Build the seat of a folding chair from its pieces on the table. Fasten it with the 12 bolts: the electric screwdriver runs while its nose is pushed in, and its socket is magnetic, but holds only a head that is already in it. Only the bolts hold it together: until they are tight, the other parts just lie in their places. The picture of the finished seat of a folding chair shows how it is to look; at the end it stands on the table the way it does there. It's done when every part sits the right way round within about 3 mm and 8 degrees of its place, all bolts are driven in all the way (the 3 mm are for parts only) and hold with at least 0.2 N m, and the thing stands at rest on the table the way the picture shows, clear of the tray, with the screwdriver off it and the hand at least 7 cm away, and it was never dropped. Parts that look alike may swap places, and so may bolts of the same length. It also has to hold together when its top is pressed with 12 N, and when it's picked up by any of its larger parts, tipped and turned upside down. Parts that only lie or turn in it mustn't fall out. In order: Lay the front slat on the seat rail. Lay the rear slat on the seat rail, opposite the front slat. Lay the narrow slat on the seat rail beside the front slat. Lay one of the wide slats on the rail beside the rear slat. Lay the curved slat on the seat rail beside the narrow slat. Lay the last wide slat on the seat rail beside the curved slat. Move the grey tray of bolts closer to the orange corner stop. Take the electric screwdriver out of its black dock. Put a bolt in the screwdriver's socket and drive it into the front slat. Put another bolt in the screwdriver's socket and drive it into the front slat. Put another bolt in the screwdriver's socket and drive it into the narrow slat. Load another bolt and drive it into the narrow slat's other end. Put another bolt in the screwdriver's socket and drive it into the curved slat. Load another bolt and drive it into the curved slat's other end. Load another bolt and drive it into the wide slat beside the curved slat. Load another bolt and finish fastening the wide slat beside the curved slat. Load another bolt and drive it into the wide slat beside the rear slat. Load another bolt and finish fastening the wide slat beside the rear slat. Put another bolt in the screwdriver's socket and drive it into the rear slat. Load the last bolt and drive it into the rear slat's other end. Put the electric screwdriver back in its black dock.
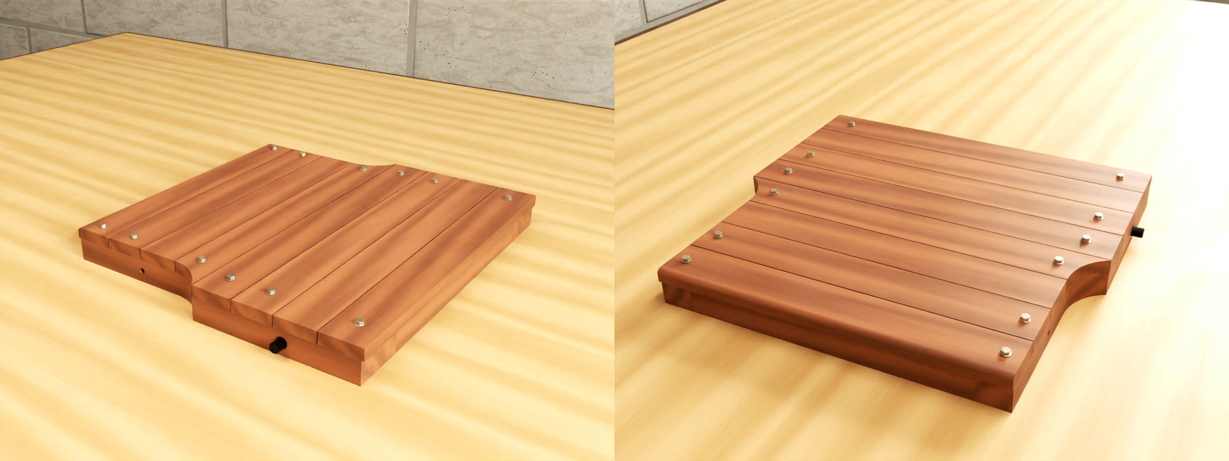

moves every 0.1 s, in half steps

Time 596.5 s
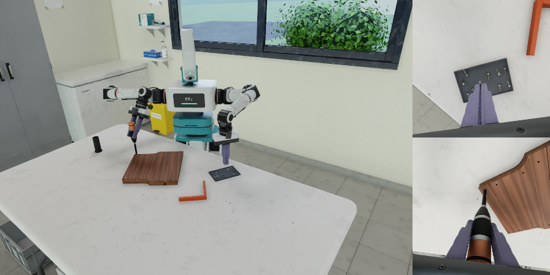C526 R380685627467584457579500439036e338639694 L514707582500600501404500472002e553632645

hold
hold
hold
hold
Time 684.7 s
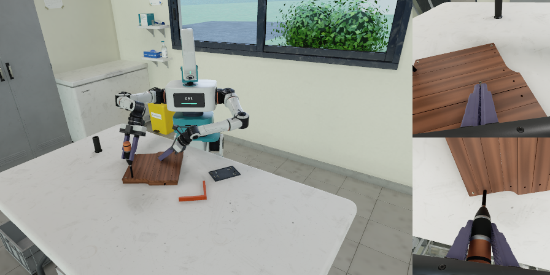C526 R389686566479584449593500462036e366641664 L420713613424564511513500599002e539669638

R500498498
R500486498
R502466500
R506438506500498500500
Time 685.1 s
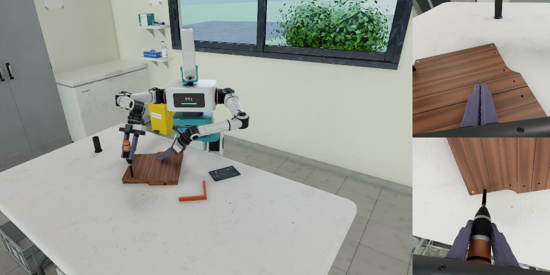C526 R389683566479584450593500462036e367639664 L420713613424564511514499599002e539669638

R517428519500492500500 L502502500
R532430534500486500500 L500490502
R545438552502480500500 L500474500502502502500
R559446567502474500500 L498458498501504510500
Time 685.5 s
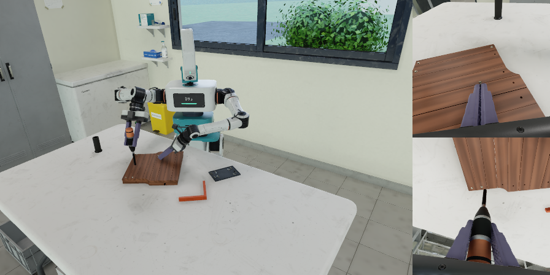C526 R396668573484584448596500471036e365633667 L420711613424564512514499599002e539668637

R564454573502470500500 L498456494505508520500
R564454577502470500500 L498456492508514530500
R562454579500470500500 L501464488512518539500
R566454580500470498500 L499470486514520543500
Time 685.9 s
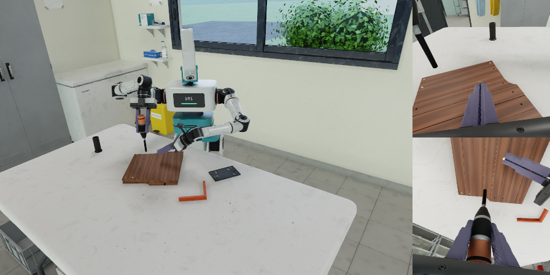C526 R409658590496584446600501493036e360628673 L420701611414546522524497597002e539676639

R560464571500472498500 L499476488512520545500
R551476559500476500500 L501482490510516541500
R536496542500482500500 L503486490508512532500
R523518525500490500500 L502490494505508522500
